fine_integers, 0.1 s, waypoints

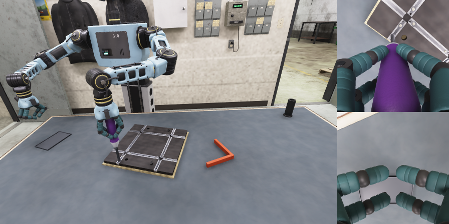R 444 -351 106, 0 0 -100, -100 8 0, 6, tips 19 -11 109, 19 11 109, -19 11 109, -19 -11 109. L 559 204 165, -3 0 -100, -60 80 2, 8, tips 21 11 130, 19 -13 130, -19 -7 128, -19 9 129. Base. Camera 1052 589 548, -85 -26 -46, -27 96 -5
44412,-35149,10613,-21264,23120,40,614,1857,-1133,10908,1857,1100,10890,-1857,1101,10894,-1857,-1072,10893,55906,20409,16484,9774,-29525,-107,780,2125,1113,12978,1857,-1287,13022,-1857,-711,12829,-1857,920,12875,0,0,0

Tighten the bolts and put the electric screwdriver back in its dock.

44445,-35099,10616,-21270,23125,40,620,1857,-1139,10903,1857,1110,10882,-1857,1111,10885,-1857,-1082,10885,55870,20439,16138,9950,-29477,-202,0,1899,-95,12399,1857,832,11943,-1857,854,12051,-1857,-796,12001,-3,16,0
